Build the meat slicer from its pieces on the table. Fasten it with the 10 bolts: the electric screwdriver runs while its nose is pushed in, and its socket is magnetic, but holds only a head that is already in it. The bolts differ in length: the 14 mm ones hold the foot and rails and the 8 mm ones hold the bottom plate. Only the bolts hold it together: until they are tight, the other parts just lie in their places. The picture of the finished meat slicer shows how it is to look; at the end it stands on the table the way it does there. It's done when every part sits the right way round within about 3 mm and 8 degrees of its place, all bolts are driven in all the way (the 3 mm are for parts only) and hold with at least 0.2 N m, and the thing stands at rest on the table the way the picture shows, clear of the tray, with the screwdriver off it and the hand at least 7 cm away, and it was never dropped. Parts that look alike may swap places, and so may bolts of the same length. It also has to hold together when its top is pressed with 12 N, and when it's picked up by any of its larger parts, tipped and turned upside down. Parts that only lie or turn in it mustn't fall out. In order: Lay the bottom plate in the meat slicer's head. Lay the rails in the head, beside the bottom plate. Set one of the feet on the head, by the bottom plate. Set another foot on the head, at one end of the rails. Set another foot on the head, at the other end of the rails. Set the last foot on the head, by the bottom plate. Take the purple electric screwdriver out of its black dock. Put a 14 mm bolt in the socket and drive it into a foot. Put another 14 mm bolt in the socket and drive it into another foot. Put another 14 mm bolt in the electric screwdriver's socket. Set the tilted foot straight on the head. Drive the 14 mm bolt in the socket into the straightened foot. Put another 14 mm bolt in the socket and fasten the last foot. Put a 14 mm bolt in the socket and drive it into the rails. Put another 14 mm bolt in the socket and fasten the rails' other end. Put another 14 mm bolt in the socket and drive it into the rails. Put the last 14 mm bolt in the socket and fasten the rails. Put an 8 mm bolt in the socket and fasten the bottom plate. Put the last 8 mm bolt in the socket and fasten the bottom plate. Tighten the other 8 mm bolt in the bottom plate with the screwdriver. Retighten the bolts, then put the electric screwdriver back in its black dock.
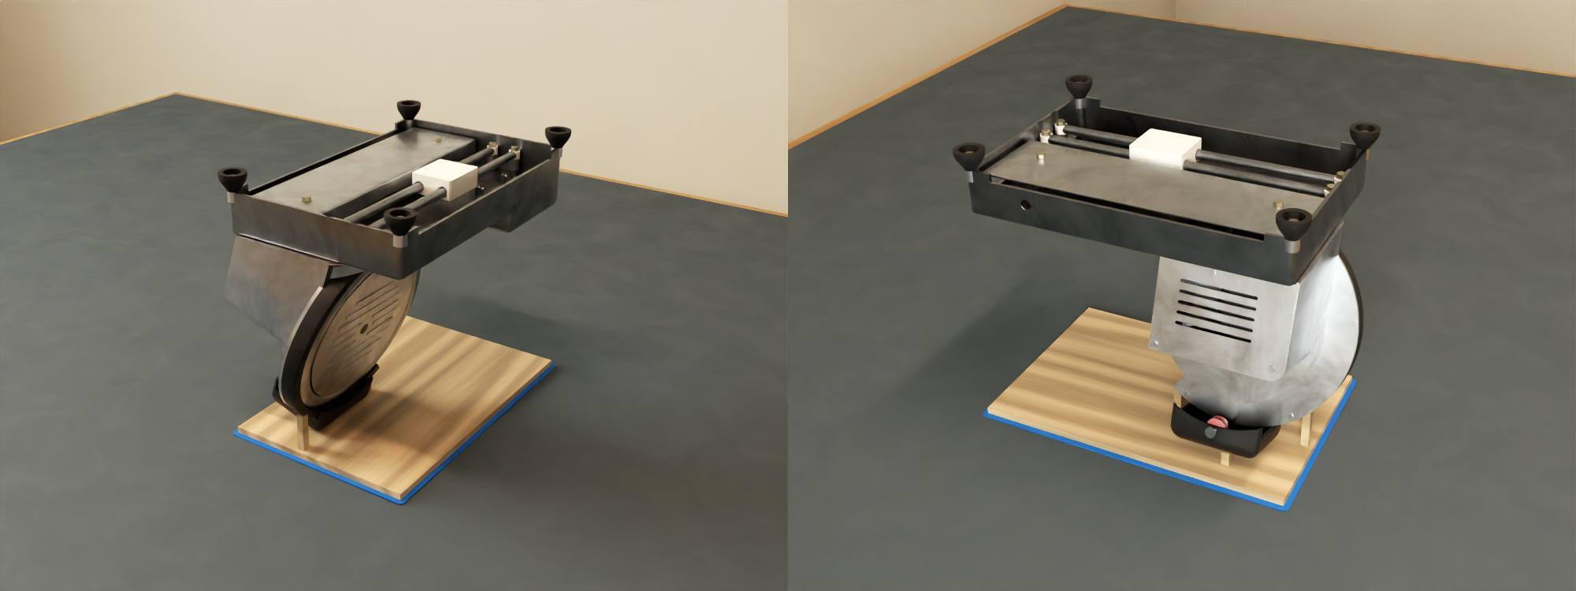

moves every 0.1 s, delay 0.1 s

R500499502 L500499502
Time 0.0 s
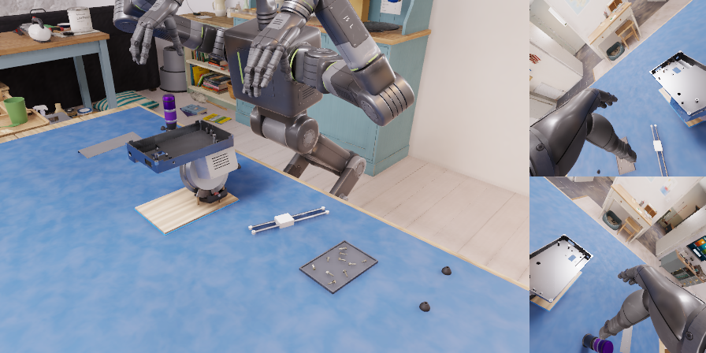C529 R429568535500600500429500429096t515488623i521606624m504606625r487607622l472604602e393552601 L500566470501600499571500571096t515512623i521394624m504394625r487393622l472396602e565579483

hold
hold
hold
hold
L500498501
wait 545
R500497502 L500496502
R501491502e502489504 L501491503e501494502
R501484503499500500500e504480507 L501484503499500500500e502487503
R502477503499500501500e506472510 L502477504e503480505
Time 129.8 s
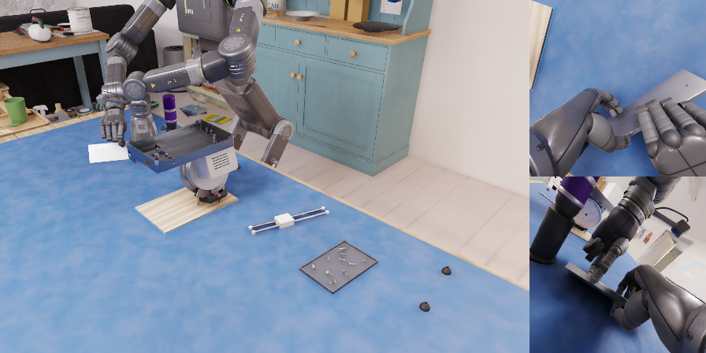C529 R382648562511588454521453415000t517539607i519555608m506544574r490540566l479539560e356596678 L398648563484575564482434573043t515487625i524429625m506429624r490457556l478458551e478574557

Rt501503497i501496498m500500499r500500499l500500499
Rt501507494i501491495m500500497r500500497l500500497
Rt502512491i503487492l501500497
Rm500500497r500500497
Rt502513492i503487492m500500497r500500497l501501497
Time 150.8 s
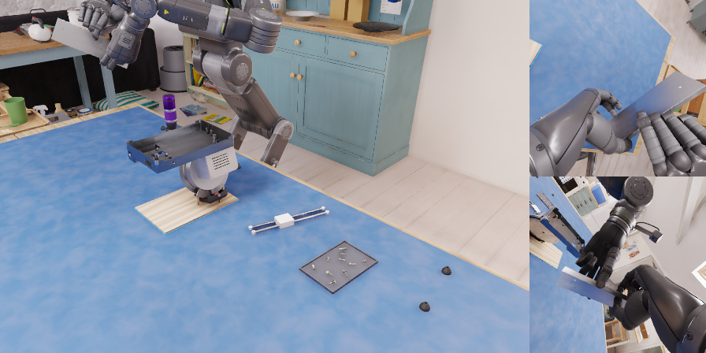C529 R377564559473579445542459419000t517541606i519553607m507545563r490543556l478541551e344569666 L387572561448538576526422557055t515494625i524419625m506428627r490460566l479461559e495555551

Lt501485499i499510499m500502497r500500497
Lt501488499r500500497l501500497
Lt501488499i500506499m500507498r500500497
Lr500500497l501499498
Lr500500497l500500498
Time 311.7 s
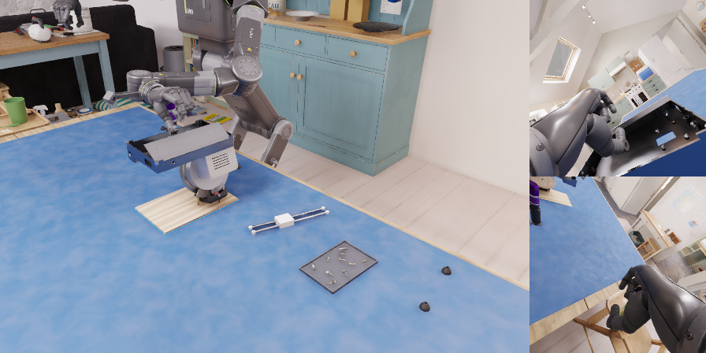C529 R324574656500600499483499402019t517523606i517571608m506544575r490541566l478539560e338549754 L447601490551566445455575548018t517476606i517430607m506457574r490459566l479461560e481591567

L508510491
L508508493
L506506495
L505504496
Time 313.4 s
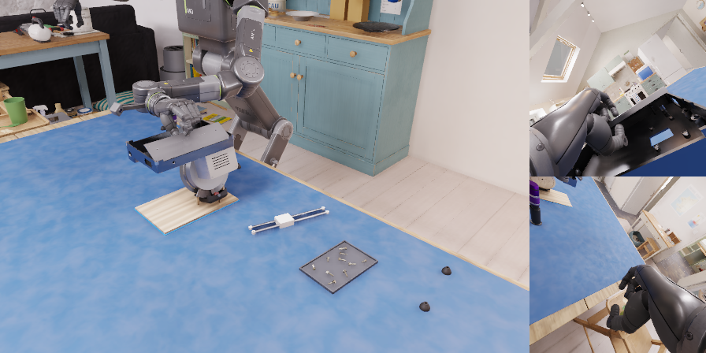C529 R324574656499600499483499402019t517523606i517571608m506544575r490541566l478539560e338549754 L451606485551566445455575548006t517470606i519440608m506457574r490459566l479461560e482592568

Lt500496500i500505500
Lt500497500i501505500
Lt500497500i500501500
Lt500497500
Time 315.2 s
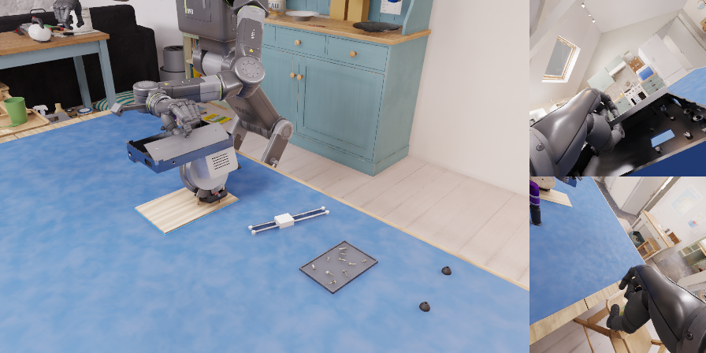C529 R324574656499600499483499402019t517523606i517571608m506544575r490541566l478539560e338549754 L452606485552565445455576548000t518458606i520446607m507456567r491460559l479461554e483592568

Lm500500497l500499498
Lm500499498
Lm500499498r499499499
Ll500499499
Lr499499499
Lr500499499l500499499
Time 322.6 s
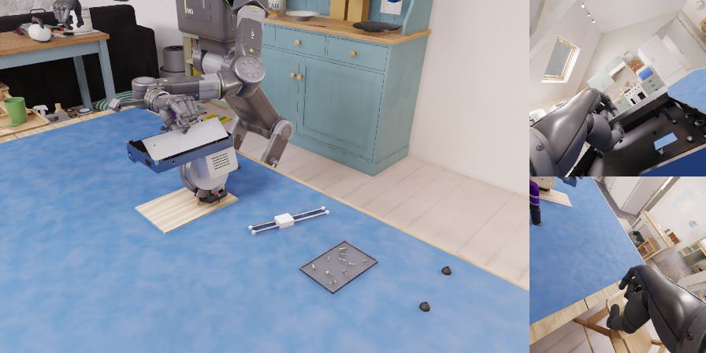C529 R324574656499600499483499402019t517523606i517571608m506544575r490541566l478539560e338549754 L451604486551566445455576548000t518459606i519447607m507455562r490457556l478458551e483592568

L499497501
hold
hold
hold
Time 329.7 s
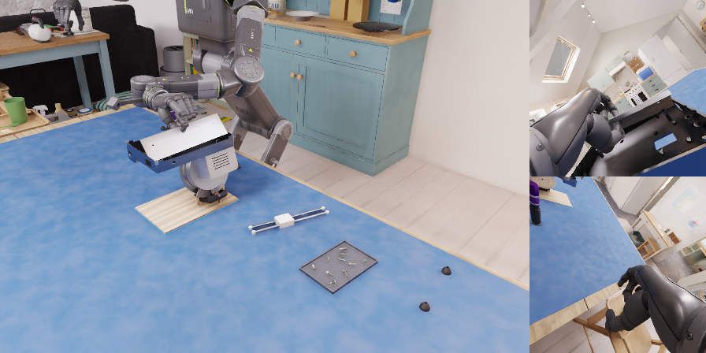C529 R324574656499600499483499402044t518510621i517590624m505550602r490541566l478539560e338549754 L450603486551566445455575548000t518459606i519447607m507455562r490457556l478458551e482592568

Rt498484500i506509499m502541513
Rt498493499i503502499m501522501
hold
Rm500505500
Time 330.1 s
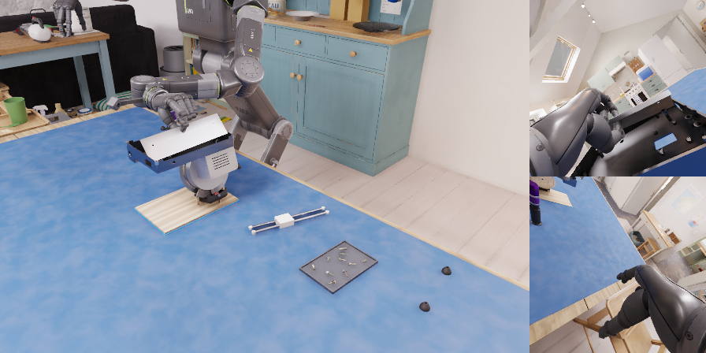C529 R324574656499600499483499402096t516488623i523601626m506603625r490541566l478539560e338549754 L450603486551566445455575548000t518459606i519447607m507455562r490457556l478458551e482592568

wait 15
Lt502490495
hold
R501499500t500509502i501499500m500496500 L501497501
R501499499500501499500t500514502i501493500m500490500 L501495501i503513490
R501498496499501498500t500510501i501492499m500488500 L500491501
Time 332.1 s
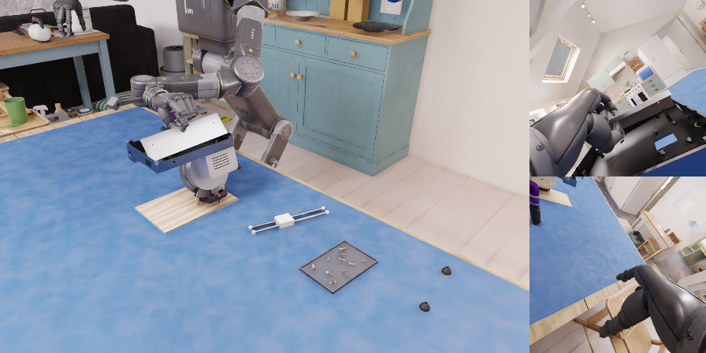C529 R324574656500600499483499402093t515492624i523599627m506604625r490541566l478539560e338549754 L450603486551566445455575548000t518459606i519447607m507455562r490457556l478458551e482592568

R502497493498502498500t500503500m500490500 L499485501500501500500
R502496491498502497500t500502499i500500499m500495500 L497481501499504499500
R502496489497502496500t500502500i500501500m500499500 L492478503498510499500
R503496487497503495500t500509501i499496501m500496500r500500499l500500498 L486478507496517498500
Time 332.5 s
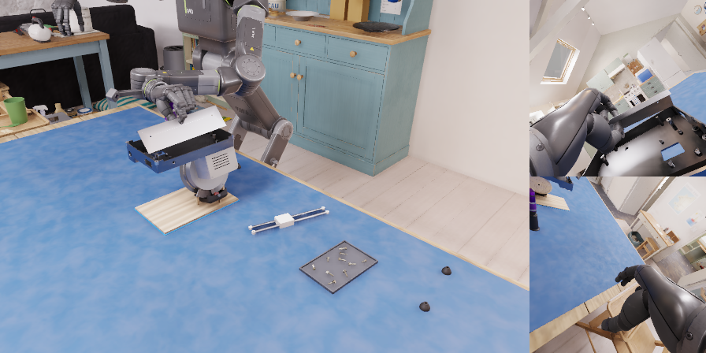C529 R324573653503600497480498402077t515501625i524593625m506592625r490541566l478539560e337551752 L449597487550565442457576549000t518459606i519447607m507455562r490457556l478458551e483590567

R504496486496503495500t500516500i499491500m500492499r500500497l501500497 L480478511494525497500
R504495486496503495500t500515500i499491500 L476480513493531497500e539494499
R503495485496503495500t500494499i500503499m500503500r500500502l500500502 L473481514492534497500
R504494485497503494500i501506500r500500502l500500502 L471481515492535497500
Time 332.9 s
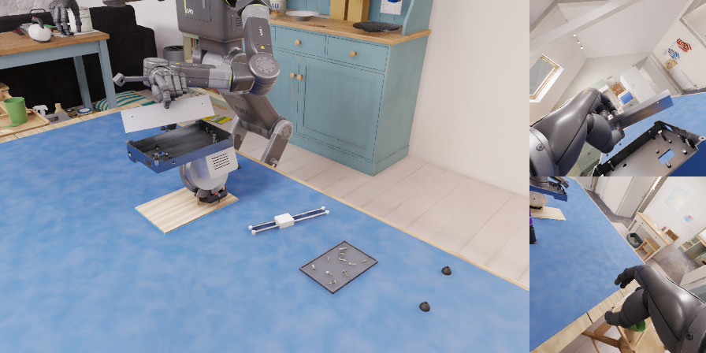C529 R325572647510599491476494403054t515515625i523584626m506585624r490541563l479539557e335554747 L439588490528558424479581554000t518459606i519447607m507455562r490457556l478458551e494589566

R504494484497503494500r500500502 L469482516491535496500
R504494482496504493500r500500501e495504486 L467481518491535496500e534479496
R504493479496505492500 L465480521490535497500
R506491477496505491500 L464479525491533497500
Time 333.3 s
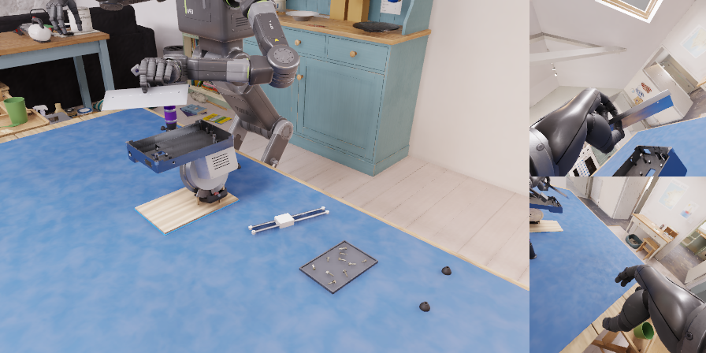C529 R327570640519597486470492405074t515502624i524591626m506591625r490541566l479539559e333556742 L425581497492548412509588547000t518459606i519447607m507455562r490457556l478458551e509584566

R507490474496506490500 L463479528491531497500
R508489472496506488500 L462479531491527496500e508486496
R508488471496507487500 L462480534492523496500
R509487470497508488500 L463480537492518496500
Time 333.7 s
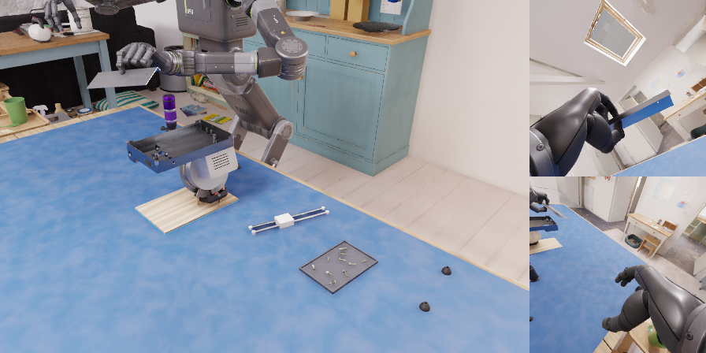C529 R330566629532592480462493408074t515502624i524591626m506591625r490541566l479539559e330559732 L409573508460538417529591528000t518459606i519447607m507455562r490457556l478458551e515577565

R510487469498508488500 L464483540493514496500
R512486468498509488500 L466484542493510496500e480506495
R513485467499510489500 L466485545494507496500
R514485466500511490500 L468486545494505496500
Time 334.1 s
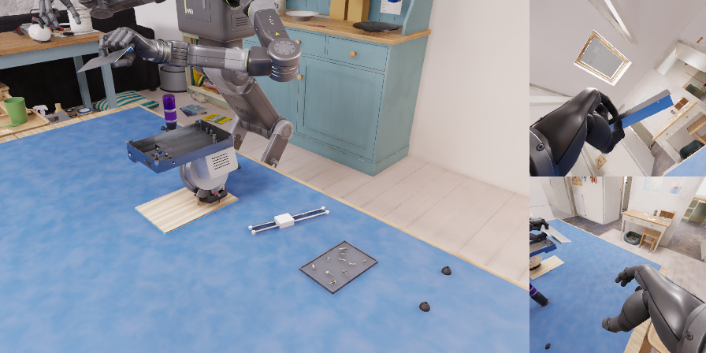C529 R335561616545585473450498413074t515502624i524591626m506591625r490541566l479539559e328560720 L395567524448534422538591514000t518459606i519447607m507455562r490457556l478458551e510578563

R515483464501512491500 L468488544493505496500e469509498
R516484462502514493500 L469490542492507495500
R516483459502516495500 L470492540491509495500
R516484458503517497500 L471495536491512496500
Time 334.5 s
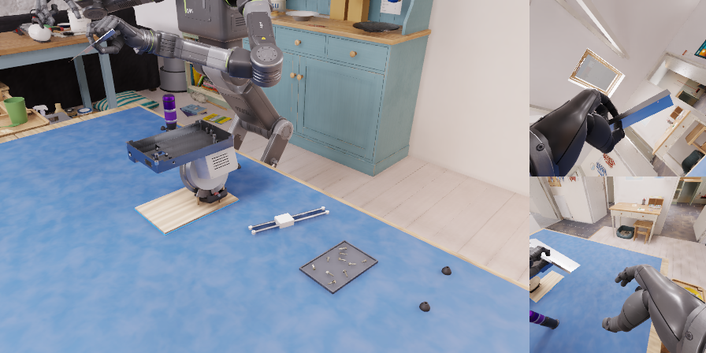C529 R341555601549580466436507423074t515502624i524591626m506591625r490541566l479539559e327558704 L381563541444530423545589501000t518459606i519448607m507455562r490457556l478458551e498582562

R517484457503518500500 L471496531490516496500e486497496
R517486458503518501500 L473496526489519496500
R516490461503516502500 L476496520490520496500
R515496467502513503500 L481498515491518497500
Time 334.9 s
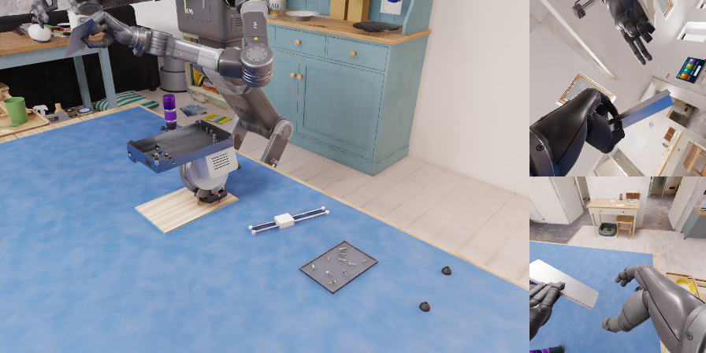C529 R347549583541582459420511441074t515502624i524591626m506591625r490541566l479539559e330552685 L369561553429523433548585479000t518459606i519448607m507455562r490457556l478458551e491581561

R513503475501509503500 L486497510493514498500
R511510482501506501500 L491498507496509499500
R509514488e506503490 L496498504498505499500
R507517491500501500500 L499499502
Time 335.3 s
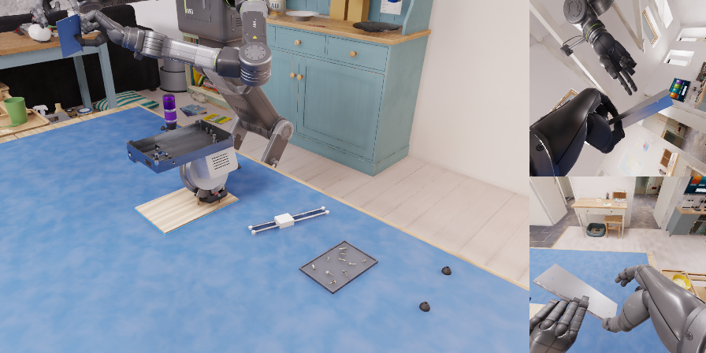C529 R351552573534584457414510451074t515502624i524591626m506591625r490541566l479539559e334548672 L363561557420520444545582464000t518459606i519448607m507455562r490457556l478458551e490580560

R507516493
R506514495 Lt502489494
R505509497
R503504498
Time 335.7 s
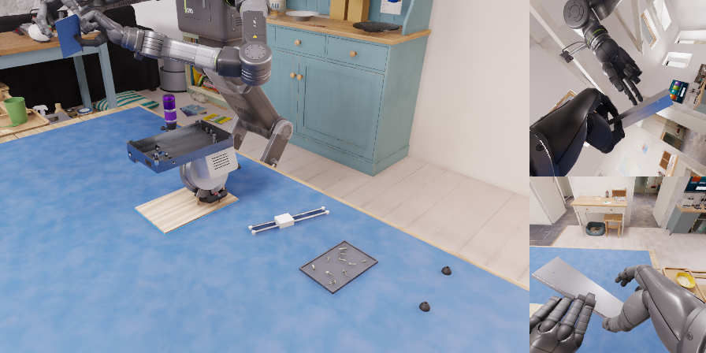C529 R354558570534584457413510451074t515502624i524591626m506591625r490541566l479539559e336551670 L363561557419520445545581463000t518459606i519448607m507455562r490457556l478458551e490580560

hold
hold
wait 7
B500503500
B500509500
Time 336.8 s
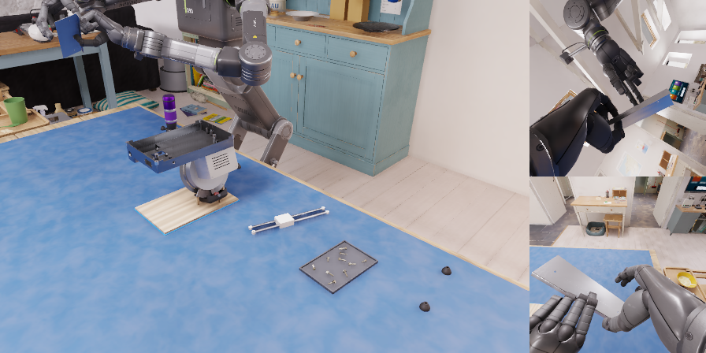C529 R354559569534584457413510451074t515502624i524591626m506591625r490541566l479539559e336552670 L363561557419520445545581463000t518459606i519448607m507455562r490457556l478458551e490580560

B500516500
B500524500
B499530500
B499536500
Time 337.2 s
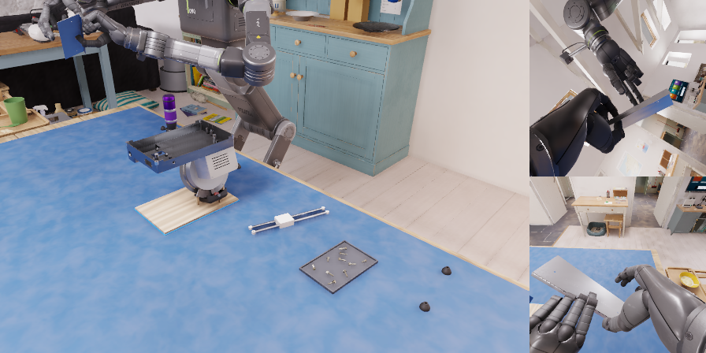C529 R358559565534583457413510451074t515502624i524591626m506591625r490541566l479539559e341552665 L367561553419520444546581463000t518459606i519448607m507455562r490457556l478458551e495580555

B499542500
R501499501 B500548500
B500552501
B499555501
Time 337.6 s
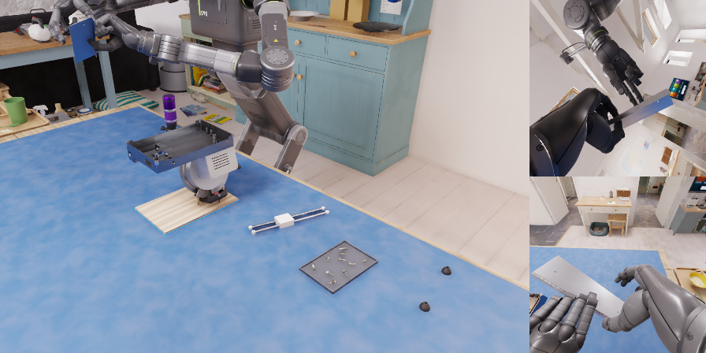C529 R371559553534583457413510451074t515502624i524591626m506591625r490541566l479539559e354552653 L380561541419520445545581463000t518459606i519448607m507455562r490457556l478458551e507580543

B499559500
B499562500
B499564500
B499564500
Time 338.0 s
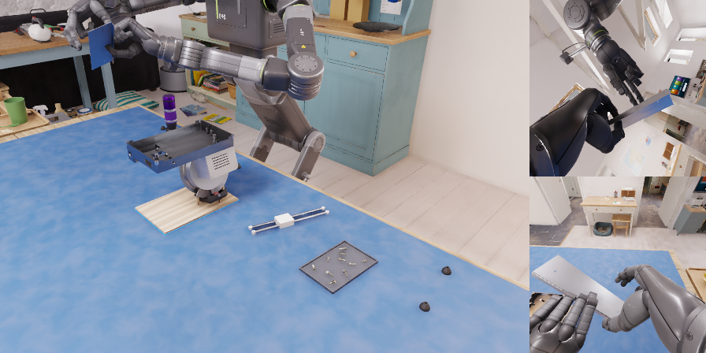C529 R390559535534584457413510451074t515502624i524591626m506591625r490541566l479539559e372552635 L398561523419520444545581463000t518459606i519448607m507455562r490457556l478458551e526580525

B500565500
B500564501
B499563501
B499560500
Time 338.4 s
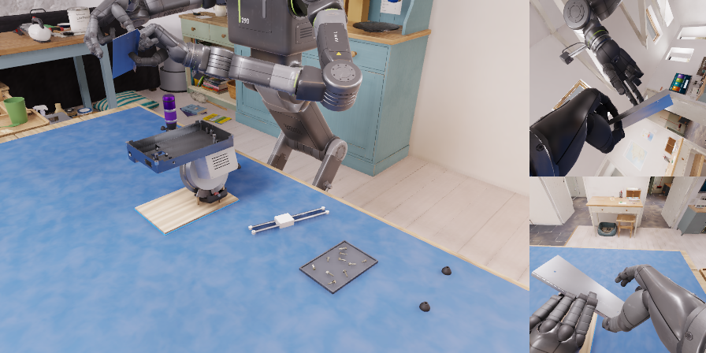C529 R410559515534584457413510451074t515502624i524591626m506591625r490541566l479539559e392552615 L419561503419520444545581463000t518459606i519448607m507455562r490457556l478458551e546580506

B499557500
B499553500
B499549500
B500544500
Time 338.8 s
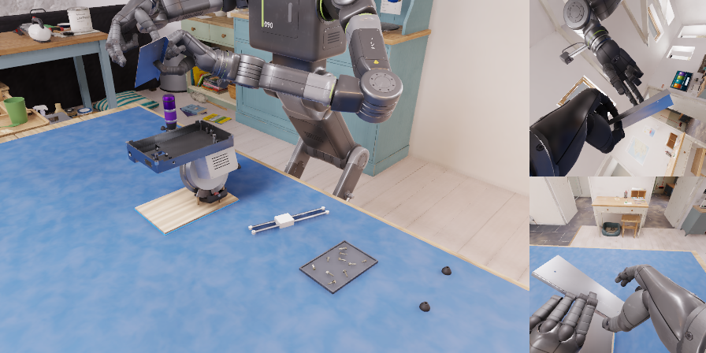C529 R428559497534584457414510451074t515502624i524591626m506591625r490541566l479539559e410552598 L437561485419520444545581464000t518459606i519448607m507455562r490457556l478458551e564580489

B500538501
B499532501
B499526500
B500520500
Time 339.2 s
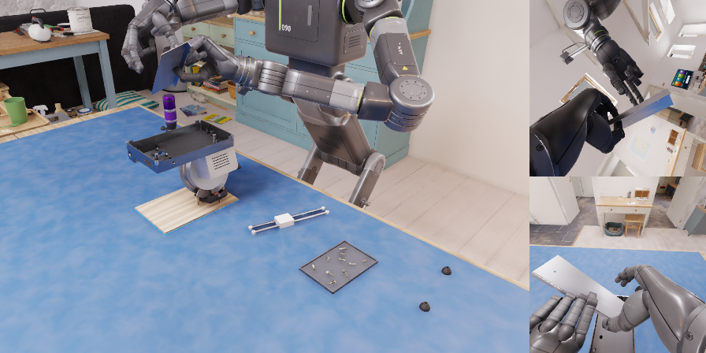C529 R440559485534584457414510451074t515502624i524591626m506591625r490541566l479539559e422552586 L449561473419520444545581464000t518459606i519448607m507455562r490457556l478458551e576580477

B500512500
B500505500
hold
hold
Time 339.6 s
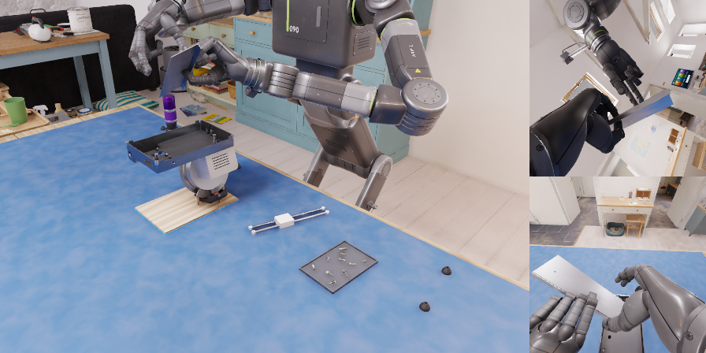C529 R445559481534584457414510451074t515502624i524591626m506591625r490541566l479539559e426552582 L454561469419520444545581464000t518459606i519448607m507455562r490457556l478458551e580580472

hold
hold
hold
hold
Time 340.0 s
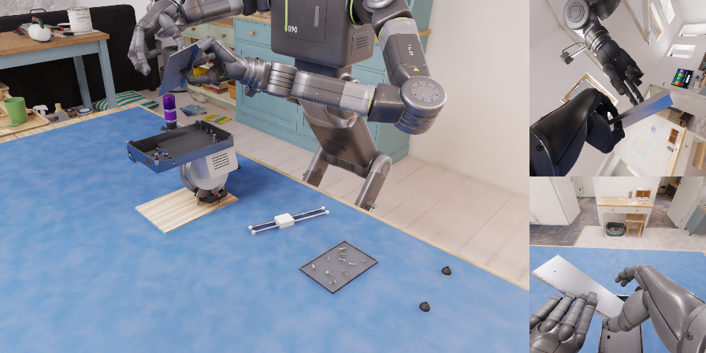C529 R444559481534584457414510451074t515502624i524591626m506591625r490541566l479539559e426552582 L453561469419520444546581463000t518459606i519448607m507455562r490457556l478458551e580580473

hold
hold
hold
hold
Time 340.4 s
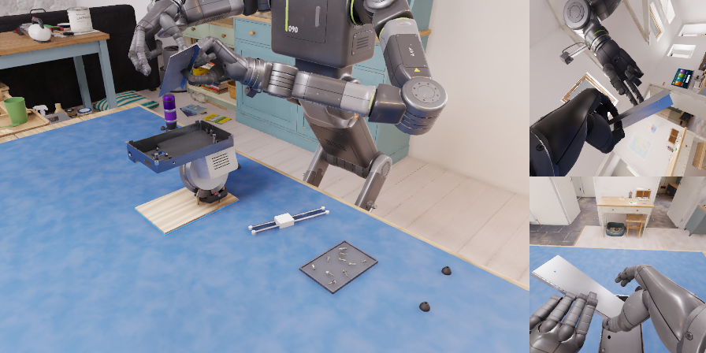C529 R444559481534584457414510451074t515502624i524591626m506591625r490541566l479539559e426552582 L453561469419520444546581464000t518459606i519448607m507455562r490457556l478458551e580580473

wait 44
Li503512491
hold
hold
hold
hold
hold
hold
hold
hold
hold
hold
hold
hold
hold
hold
hold
hold
hold
hold
hold
hold
hold
hold
hold
hold
hold
hold
hold
hold
hold
hold
hold
hold
hold
hold
hold
hold
hold
hold
hold
hold
hold
hold
Lt501489493
hold
hold
hold
hold
hold
hold
hold
hold
hold
hold
hold
hold
hold
hold
hold
hold
hold
hold
hold
hold
hold
hold
hold
hold
hold
hold
hold
hold
hold
hold
R501501500499500499500
R502504499499499497500
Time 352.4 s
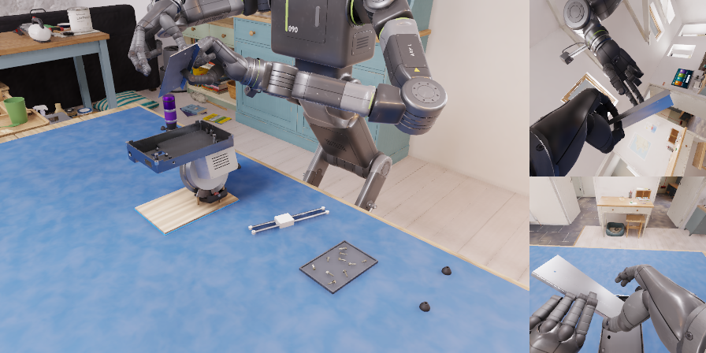C529 R444559481534584457414510451074t515502624i524591626m506591625r490541566l479539559e426552582 L453561469419520444546581464000t518459606i519448607m507455562r490457556l478458551e580580473

R502508498498498496500
R503510497497498495500
R503511496497498494500
R504511496497498495500
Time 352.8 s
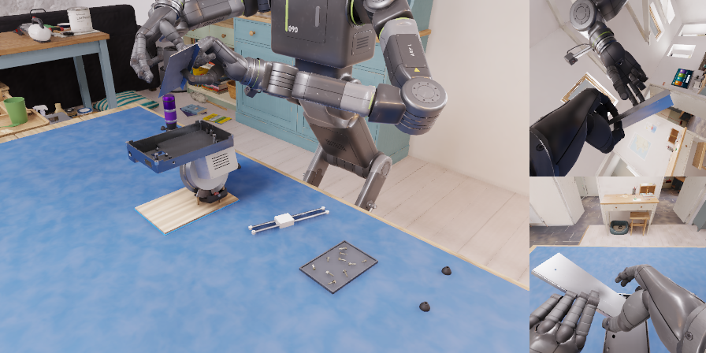C529 R446562479540580455415514448074t515502624i524591626m506591625r490541566l479539559e426555582 L453561469419520444546581464000t518459606i519448607m507455562r490457556l478458551e580580473

R504509496498498497500
R504507497
R503504499
R502502500
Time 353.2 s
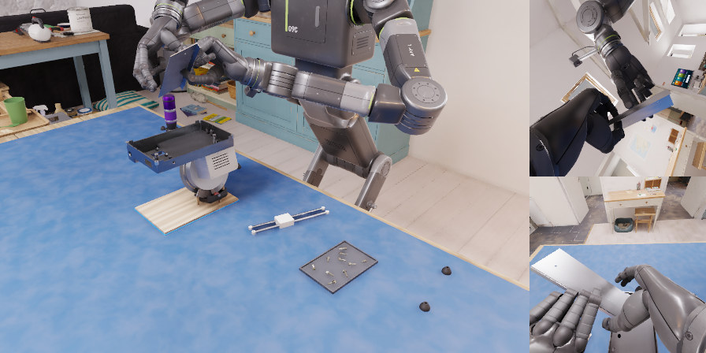C529 R447566477544577455417516446074t515502624i524591626m506591625r490541566l479539559e427559582 L453561469419520444546581464000t518459606i519448607m507455562r490457556l478458551e580580473

hold
R501500501
Rt500502500m500499500
Rt500507500i500494500m500493500
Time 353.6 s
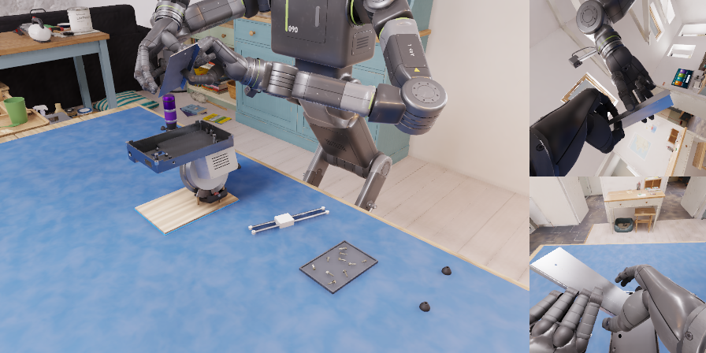C529 R448567477544578455417516446074t515502624i524591626m506591625r490541566l479539559e428559582 L453561469419520444546581464000t518459606i519448607m507455562r490457556l478458551e580580473

Rt500513500i500489500m500488500
Rt500512500i500489500m500488500
Rt500511500i500489500m500488500
Rt500501500i499500500m500501500
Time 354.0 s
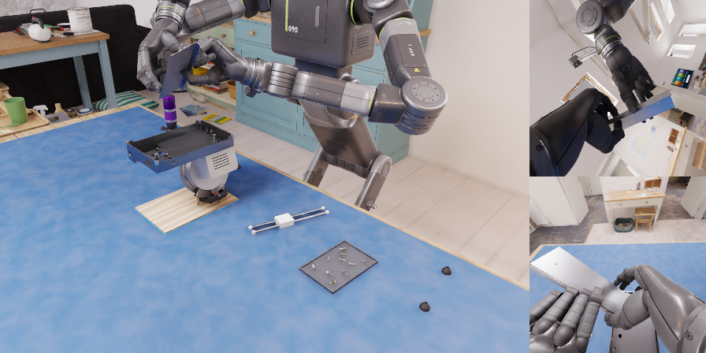C529 R448567477544578455417516446052t515513624i524581626m506580625r490541566l479539559e428559582 L453561469419520444546581464000t518459606i519448607m507455562r490457556l478458551e580580473

Rt500503500i499501500m500500499r500500499l500500499
Rt500507499i499500499m500499498r500500497l500500497
Rt500508499m500497499
Rt501511498i500494499m500493499r500500497
